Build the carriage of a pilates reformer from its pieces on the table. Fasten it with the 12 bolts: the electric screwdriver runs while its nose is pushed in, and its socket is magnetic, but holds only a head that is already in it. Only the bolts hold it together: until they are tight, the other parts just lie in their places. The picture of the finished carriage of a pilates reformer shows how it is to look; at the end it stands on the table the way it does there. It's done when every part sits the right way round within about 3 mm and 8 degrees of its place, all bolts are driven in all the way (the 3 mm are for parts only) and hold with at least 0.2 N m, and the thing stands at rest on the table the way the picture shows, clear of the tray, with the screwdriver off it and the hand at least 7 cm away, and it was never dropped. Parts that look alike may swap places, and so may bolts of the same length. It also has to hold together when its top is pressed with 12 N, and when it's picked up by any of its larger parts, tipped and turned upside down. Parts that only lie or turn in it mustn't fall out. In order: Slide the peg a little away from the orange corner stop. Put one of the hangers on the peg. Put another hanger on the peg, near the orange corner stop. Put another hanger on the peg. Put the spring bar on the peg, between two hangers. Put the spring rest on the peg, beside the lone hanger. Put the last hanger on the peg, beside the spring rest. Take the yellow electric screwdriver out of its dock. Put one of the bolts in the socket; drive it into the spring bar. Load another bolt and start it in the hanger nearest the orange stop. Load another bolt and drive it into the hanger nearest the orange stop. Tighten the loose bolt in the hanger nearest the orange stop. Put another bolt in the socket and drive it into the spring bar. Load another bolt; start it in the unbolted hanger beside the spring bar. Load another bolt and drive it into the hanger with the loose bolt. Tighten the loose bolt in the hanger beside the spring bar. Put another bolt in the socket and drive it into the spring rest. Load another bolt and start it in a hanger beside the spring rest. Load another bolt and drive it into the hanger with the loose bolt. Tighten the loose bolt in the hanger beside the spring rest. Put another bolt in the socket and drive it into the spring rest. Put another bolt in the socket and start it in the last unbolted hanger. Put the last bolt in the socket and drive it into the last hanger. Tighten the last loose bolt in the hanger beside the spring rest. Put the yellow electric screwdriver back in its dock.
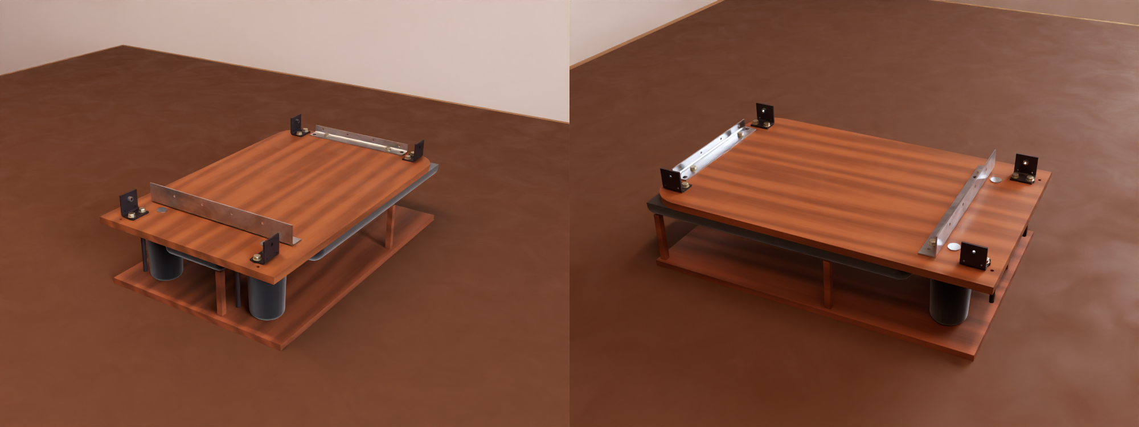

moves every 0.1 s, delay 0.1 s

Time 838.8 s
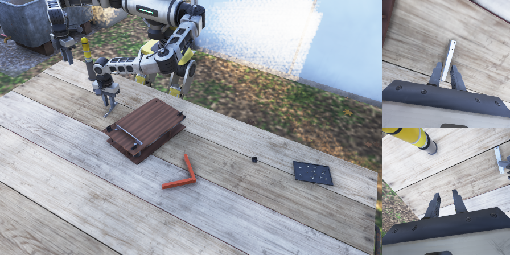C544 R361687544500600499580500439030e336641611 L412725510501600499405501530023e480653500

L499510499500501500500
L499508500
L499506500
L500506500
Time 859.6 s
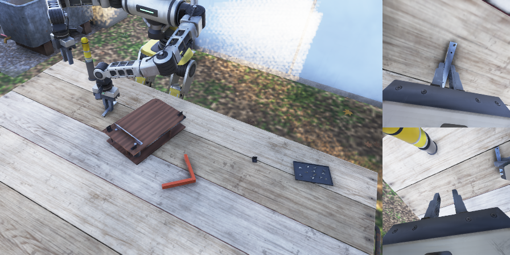C544 R361687544500600499580500439030e336641611 L410730510500600500405500532014e479656501

L503499499
L502497499
L500495500
L499496500
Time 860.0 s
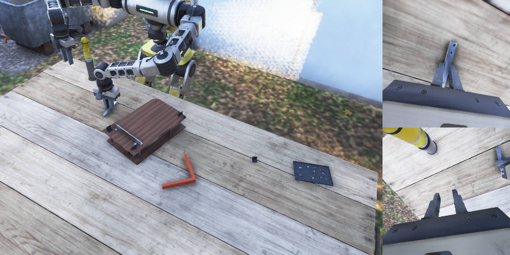C544 R361687544500600499580500439030e336641611 L411730510501600500405501532014e479655501

L500497500
hold
hold
hold
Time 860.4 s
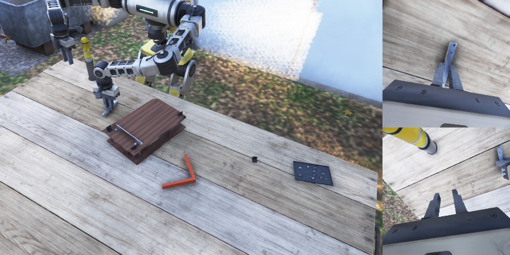C544 R361687544500600499580500439030e336641611 L411728510501600500405501532014e480655501

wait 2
L500499500500500500490
L500497500
L500493499
L500488500
L500486500
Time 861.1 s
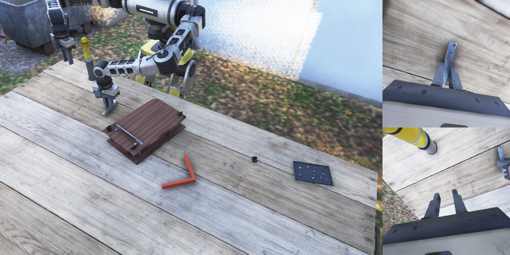C544 R361687544500600499580500439030e336641611 L411727510501600500405501532013e480654501

L500485500
L500486500
L500490500
L499494500
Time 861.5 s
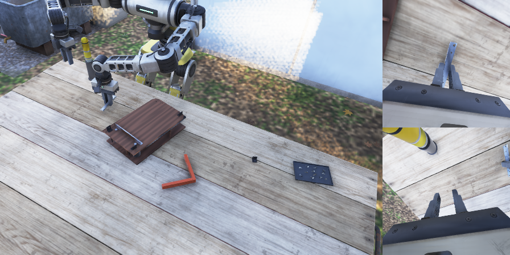C544 R361687544500600499580500439030e336641611 L411720510501600500405501532013e480650499

L499497500
hold
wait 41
L500499500
R500494500 L501486501
